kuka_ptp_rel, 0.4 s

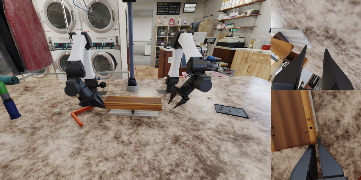R joints 4 5 126 47 62 106, 341 -161 813, 1 48 -88, 98 -17 -7, 7. L joints -2 8 119 48 48 -40, 339 219 806, 9 -66 -74, 67 60 -45, 36. Camera 922 -11 1167, -91 4 -41, 5 100 -1

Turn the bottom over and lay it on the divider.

R: PTP_REL {A1 0.00, A2 -0.19, A3 1.25, A4 -1.05, A5 -0.04, A6 0.29}
R: GRIP(0.0)
